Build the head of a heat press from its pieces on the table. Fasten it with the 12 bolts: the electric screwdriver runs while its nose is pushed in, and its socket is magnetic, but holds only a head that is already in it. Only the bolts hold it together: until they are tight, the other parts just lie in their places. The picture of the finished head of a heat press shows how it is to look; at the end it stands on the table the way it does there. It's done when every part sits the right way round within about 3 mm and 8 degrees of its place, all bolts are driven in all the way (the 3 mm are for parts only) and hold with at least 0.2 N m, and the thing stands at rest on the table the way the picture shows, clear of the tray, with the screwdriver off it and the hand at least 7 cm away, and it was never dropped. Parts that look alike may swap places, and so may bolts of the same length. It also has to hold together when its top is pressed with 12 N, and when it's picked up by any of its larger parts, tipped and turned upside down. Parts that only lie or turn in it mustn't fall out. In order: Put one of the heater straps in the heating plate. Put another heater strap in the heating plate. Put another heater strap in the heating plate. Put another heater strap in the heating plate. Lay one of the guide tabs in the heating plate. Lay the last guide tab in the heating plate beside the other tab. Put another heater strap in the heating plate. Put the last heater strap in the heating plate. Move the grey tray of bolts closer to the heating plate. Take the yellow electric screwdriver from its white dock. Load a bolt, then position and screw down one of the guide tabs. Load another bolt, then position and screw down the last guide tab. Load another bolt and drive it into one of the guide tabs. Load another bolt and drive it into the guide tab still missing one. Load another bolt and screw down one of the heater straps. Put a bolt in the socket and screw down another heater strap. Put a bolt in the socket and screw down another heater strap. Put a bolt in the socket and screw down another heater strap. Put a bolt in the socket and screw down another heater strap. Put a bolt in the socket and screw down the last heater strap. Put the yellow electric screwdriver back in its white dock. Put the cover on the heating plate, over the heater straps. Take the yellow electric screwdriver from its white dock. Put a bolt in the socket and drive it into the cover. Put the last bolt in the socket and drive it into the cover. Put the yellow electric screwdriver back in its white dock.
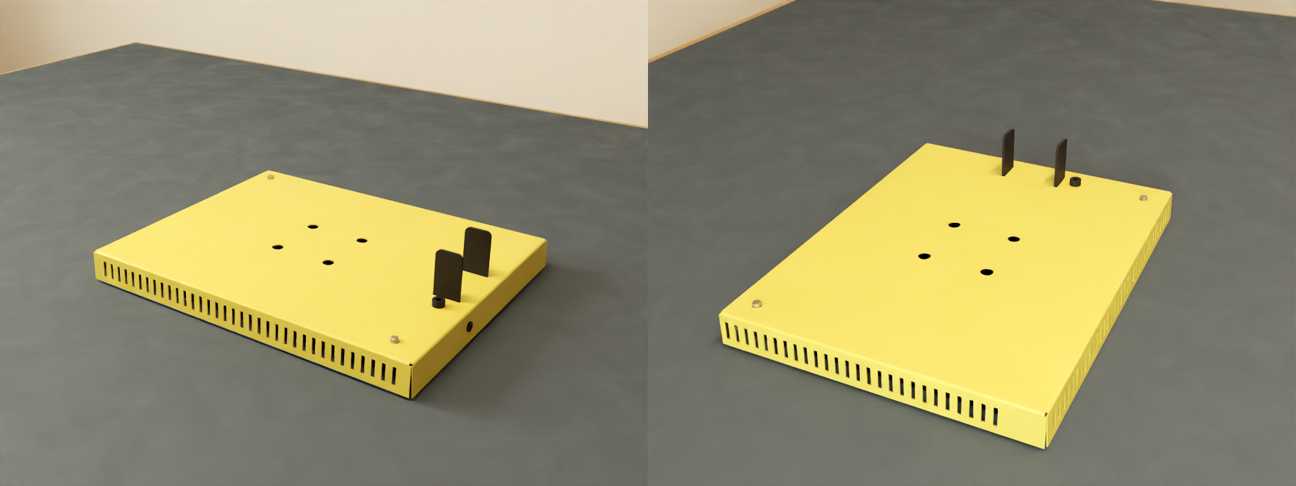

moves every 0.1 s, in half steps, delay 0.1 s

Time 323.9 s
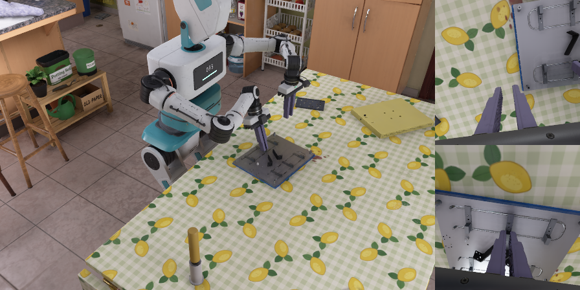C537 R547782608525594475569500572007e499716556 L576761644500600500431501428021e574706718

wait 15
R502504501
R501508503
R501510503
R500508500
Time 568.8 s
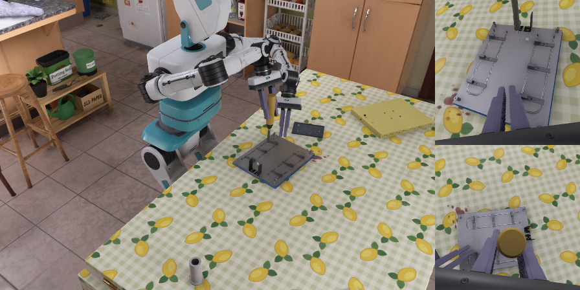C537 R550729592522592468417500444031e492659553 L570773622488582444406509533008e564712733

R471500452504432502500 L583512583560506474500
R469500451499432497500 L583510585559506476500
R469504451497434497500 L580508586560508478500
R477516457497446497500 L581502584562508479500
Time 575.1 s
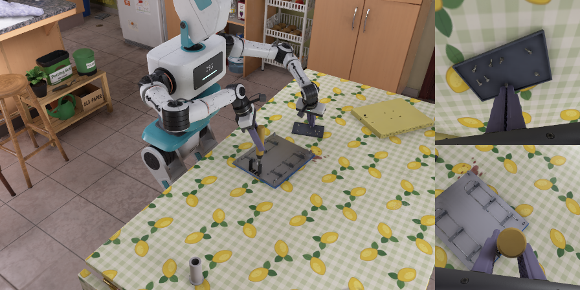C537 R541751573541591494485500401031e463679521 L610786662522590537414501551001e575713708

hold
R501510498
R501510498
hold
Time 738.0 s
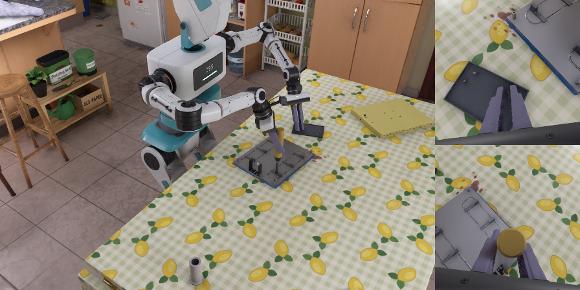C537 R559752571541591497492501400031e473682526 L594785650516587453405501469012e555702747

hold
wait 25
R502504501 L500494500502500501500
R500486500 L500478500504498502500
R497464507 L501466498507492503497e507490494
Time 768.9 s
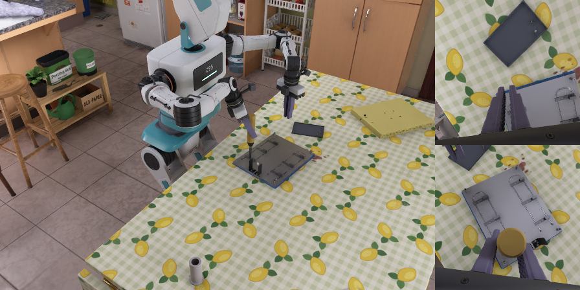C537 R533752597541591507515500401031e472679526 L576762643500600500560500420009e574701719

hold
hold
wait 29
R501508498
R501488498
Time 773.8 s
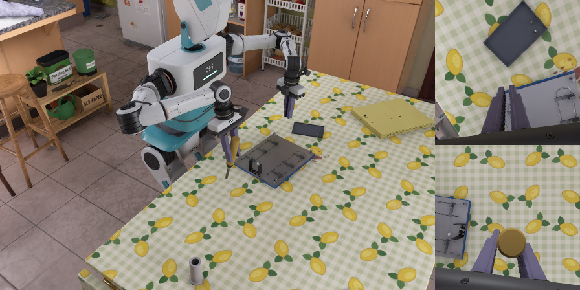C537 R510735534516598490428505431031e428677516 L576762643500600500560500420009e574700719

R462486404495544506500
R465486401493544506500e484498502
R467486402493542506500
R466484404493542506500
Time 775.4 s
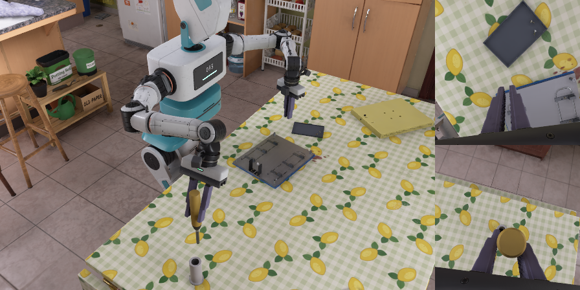C537 R478722450478592469414497552031e433675516 L576762643500600500560500420009e574700719

R499552478494508499500
R504566491e497518497
R503568499
R504554502500500500500
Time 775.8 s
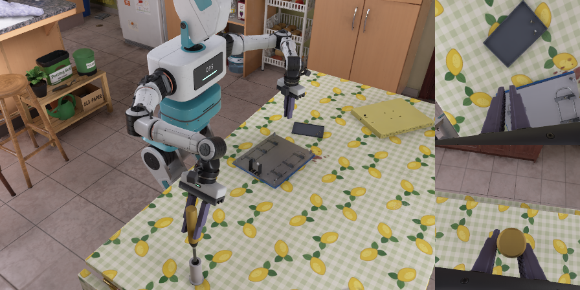C537 R476733444475591466420500559031e435679515 L576762643500600500560500420009e574700719

R502536501
R503516499
hold
hold
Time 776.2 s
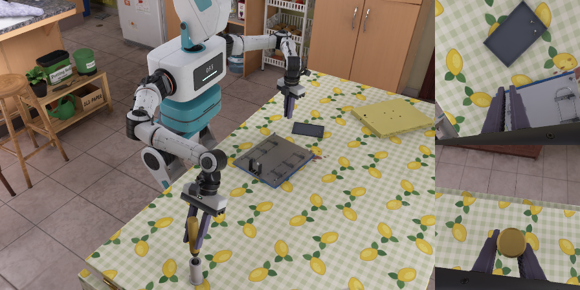C537 R476742444475591466420500560031e435682515 L576762643500600500560500420009e574700719

hold
hold
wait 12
R499508502
R497526501
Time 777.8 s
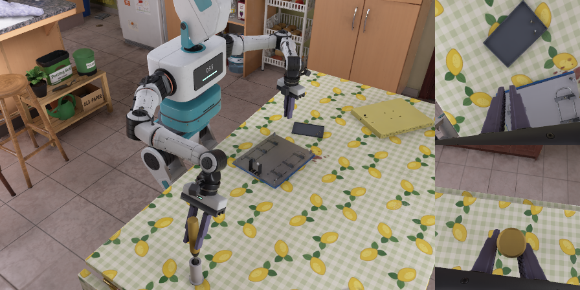C537 R476742444475591466420500559031e435682515 L576762643500600500560500420009e574700719

R497540501
R497542503
R497534503
R498526504
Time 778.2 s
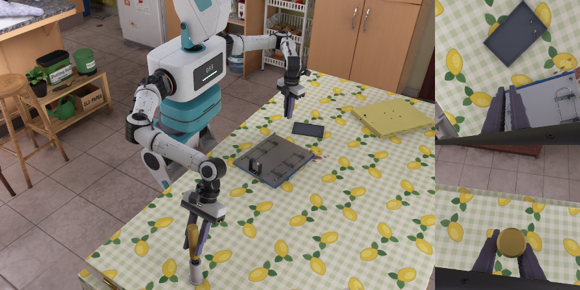C537 R476750444475591466420500560031e434685514 L576762643500600500560500420009e574700719

R501516503
R499506502
hold
hold
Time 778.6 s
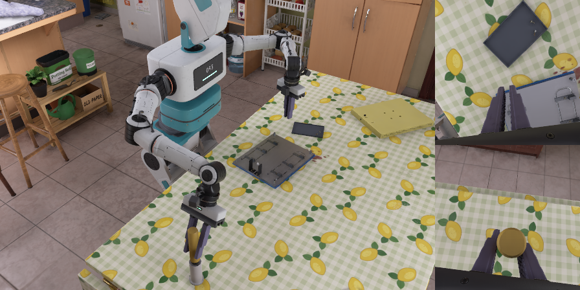C537 R476753444476591466420501559031e433686514 L576762643500600500560500420009e574700719

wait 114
R499502502502500501529
hold
hold
hold
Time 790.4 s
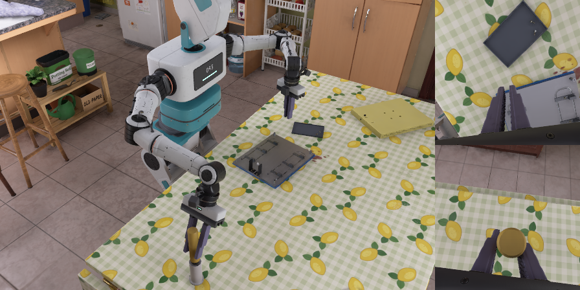C537 R475753444476591466420501559042e433686514 L576762643500600500560500420009e574700719

hold
R500500500
R500492500
R500472500
R500444500
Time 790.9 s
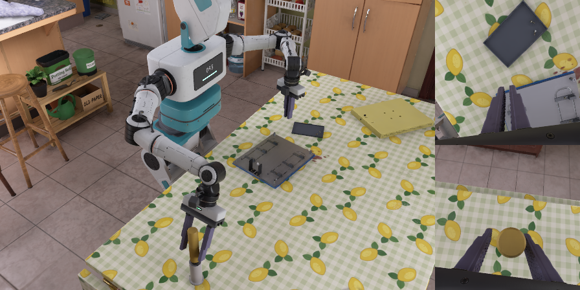C537 R475753444475591467420500559060e433686514 L576762643500600500560500420009e574700719

R499418502
R499406502
R499404502
R502418505
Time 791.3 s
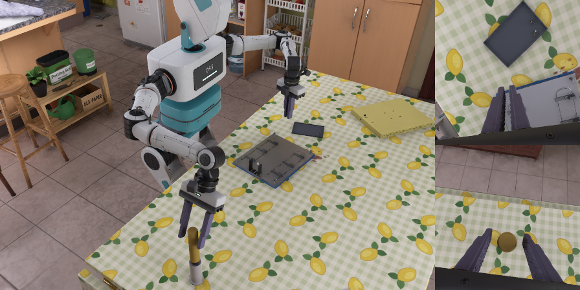C537 R475737445476591466420501559060e433681515 L576762643500600500560500420009e574700719

R505440513503500499500
R512468532505500498500
R522498558509500495500
R530520579512500492500
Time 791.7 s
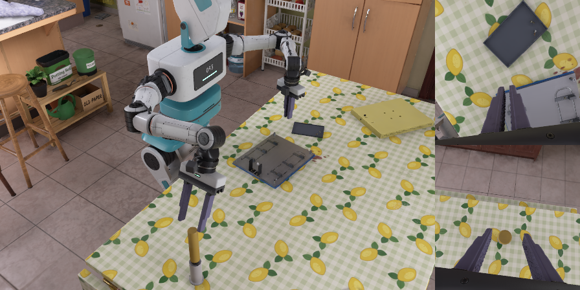C537 R477723448477592468419500559060e434676516 L576762643500600500560500420009e574700719

R536528592513500490500e474504499
R536534597516502489500
R534540596516502489500
R534550596516500489500
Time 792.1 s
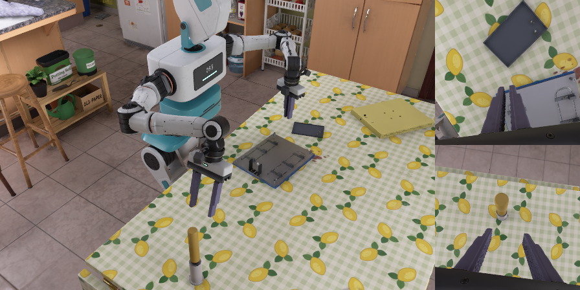C537 R484728467483596476419501559060e429677516 L576762643500600500560500420009e574700719

R532556595516500489500
R531560593515500491500
R529564587515500491500
R527566582513500490500
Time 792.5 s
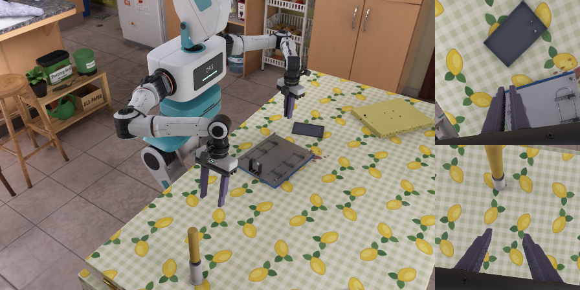C537 R492740488490599486419501559060e426681515 L576762643500600500560500420009e574700719

R525568577513500490500e496514498
R527568573513500490500
R527566571512500492500
R525558562511500494500
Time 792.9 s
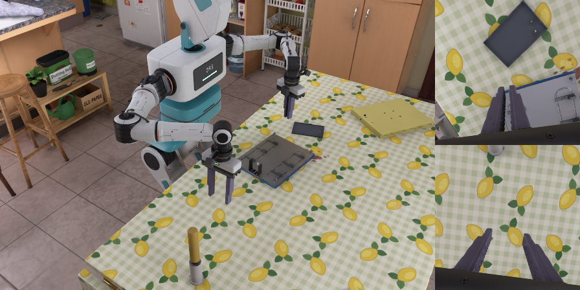C537 R498754505497600494419501559060e425685515 L576762643500600500560500420009e574700719

R517542545509500495500
R510526526504500495500
R506512511
hold
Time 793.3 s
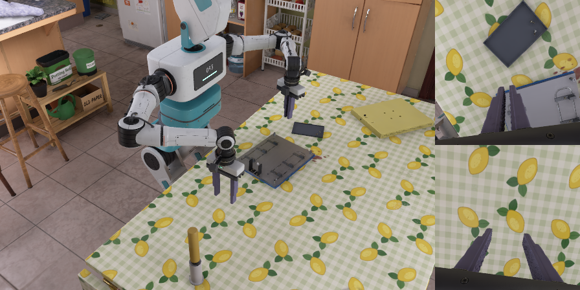C537 R502764515500600500419500559060e427688514 L576762643500600500560500420009e574700719

R500500500
hold
hold
B498500502
R506500501 L500500504 B492500507
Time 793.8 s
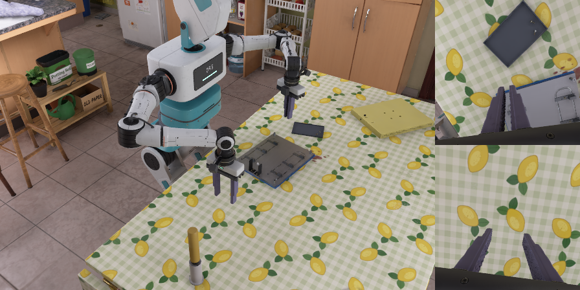C537 R502765515501600500419501559060e427688514 L576762643500600500560500420009e574700719

R515498506500498500500 L500500515500496500500 B482500516
R523498512500494500500 L499498526500494500500 B472499524
R528498515500492500500 L498498530500494500500 B463499532
R530498516501494498500 L498500530500494500500 B456499538
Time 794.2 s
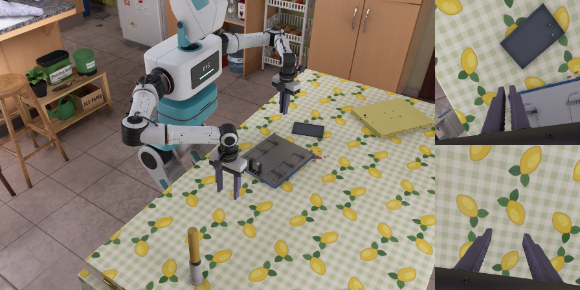C537 R505765522501600500416500554060e431688517 L571762655500600500566500425009e564700730

R528498517501494498500 L498500530500494500500 B450498545
R525498518500494500500 L497498527500494500500 B444497550
R522500514500494500500 L495498522500494500500 B439497554
R516500514 L494500519 B435497557
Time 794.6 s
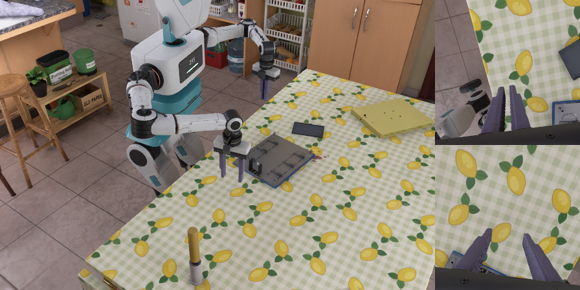C537 R509765545500600501407500538060e436688527 L549762688500600500578500438009e529700760

R512498512499496497500 L495500515500496500500 B433496559
R509500509 L498500510 B432496560
R507500503 L498500505 B432496560
R504500502500500500500 B434496559
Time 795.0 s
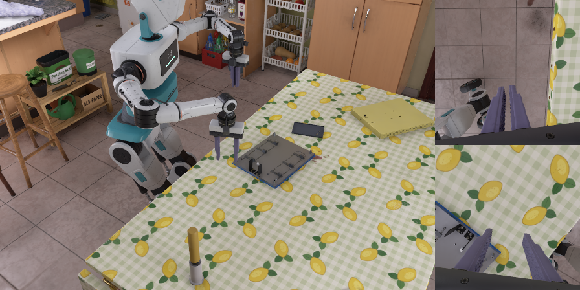C537 R504765574501600501402501518060e436688541 L514762721500600500589500455009e480699789

R498500499 L501500498 B437497556
R495502491500502500500 L504500491 B442497552
R491502485 L508500488500502500500 B447498547
R490500483500504500500 L511500485500504500500e517494492 B454498541
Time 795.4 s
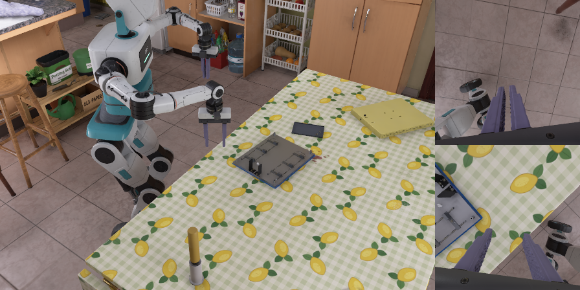C537 R491764597501600501400501501060e430688553 L476762744500600500596500471009e431699804

R489500480500506500500e483494488 L513500482500506500500 B461499534
R489502475 L513498480502506501500 B469499527
R486502472502506501500 L516500479502506501500 B478500520
R484502471502508501500 L517502477500506500500 B487500512
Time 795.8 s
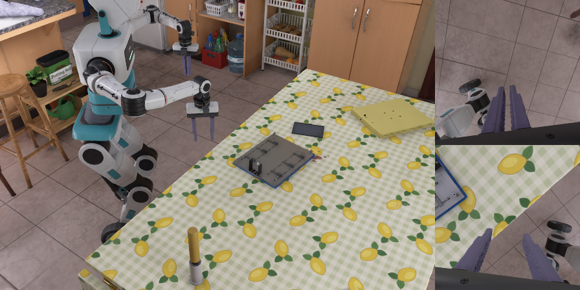C537 R479764605501600501400501493060e422687557 L453761751500600500598500478009e403698808

R484500471500506500500 L519502478500506500500 B496500505
R487500475499504502500 L517500481500506500500 B504500506
R496502489 L508500492500502500500 B510500514
R508502512499498502500 L496502509500496500500 B516500524
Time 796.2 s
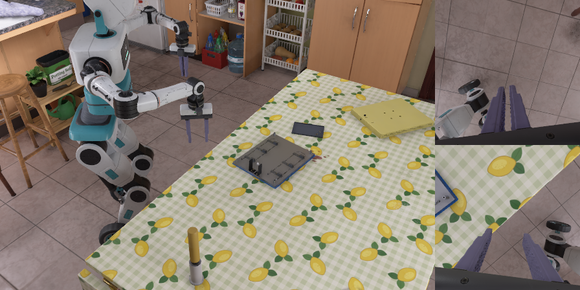C537 R475764602501600501400501495060e417688554 L451762749500600500597500476009e403699806

R515500526500494500500 L485502519500494500500 B522501533
R518500532500492500500 L481500522500494500500 B528501542
R518500534500492500500 L479500522499492502500 B533502549
R515500531498494499500 L480502520499492502500 B538502556
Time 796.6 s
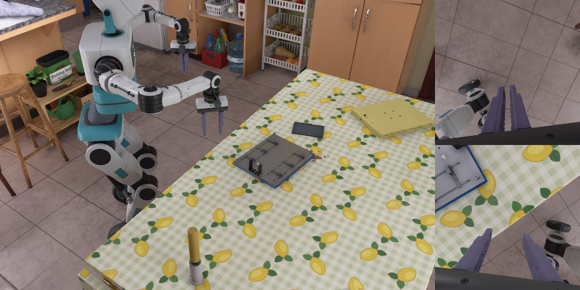C537 R493764619500600502402500482060e442688565 L451762761501600500599499489009e395698812

R511502529498494499500 L479502517500494500500 B542502562
R509502528500494500500 L481500513500494500500 B545503568
R507500523500494500500 L482500512500494500500 B548503572
R505498522 L483502510 B551504576
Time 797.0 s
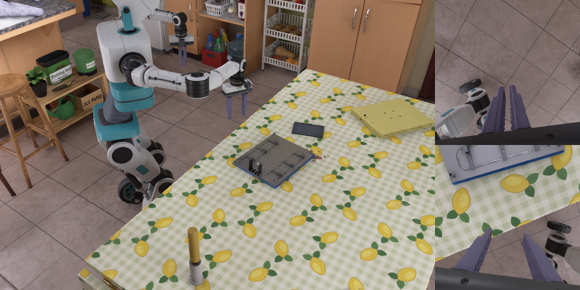C537 R518765650500600501407500462060e483688592 L447762780500600500600499510009e381698821

R503500519501496498500 L486502507499496502500 B553504578
R501500513 L489500504 B554504579
R500498509500498500500 L493500501500498500500 B554504580
R500498504 L496500500 B553504580
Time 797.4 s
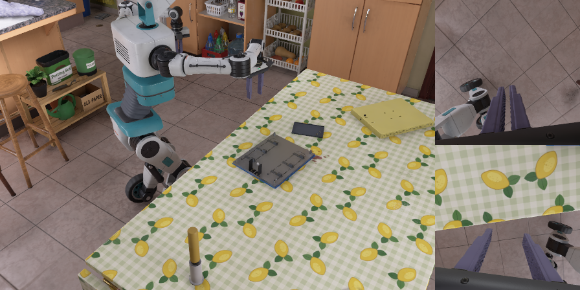C537 R544765703500600501423501437060e523688631 L438762806500600500592500539009e365698826

R499500502 B552504578
R500500496 L502500501 B551503575
R501500492 L507500499500502500500 B548503571
R504500486500502500500 L511500500 B545503566
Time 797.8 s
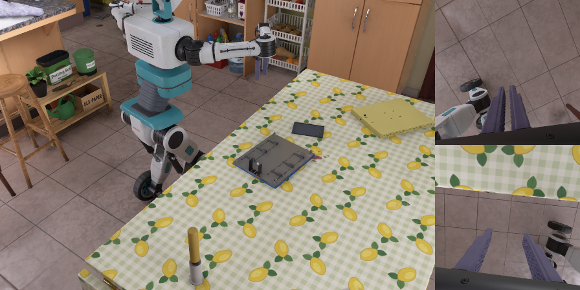C537 R556765752499600501440500420060e552688677 L427762826500600500580500560009e352698828

R505500485500504500500 L513500501500504500500 B541503561
R506500481503506499500 L516500503500504500500 B536502554
R510500478503506499500 L521498503500506500500 B531501547
R512498473500506500500 L523498502500506500500 B526501539
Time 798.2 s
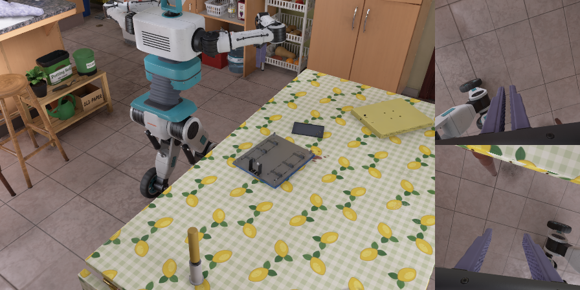C537 R557765788499600501454500411060e567688713 L419762841500600500569500572009e344698829

R515498472500506500500 L525500502500506500500 B521500531
R516498470500508500500 L526500505500508500500 B515500522
R516500468500508500500 L531498505500508500500 B509500513
R517500466500508500500e506496466 L531498505500508500500 B503500504
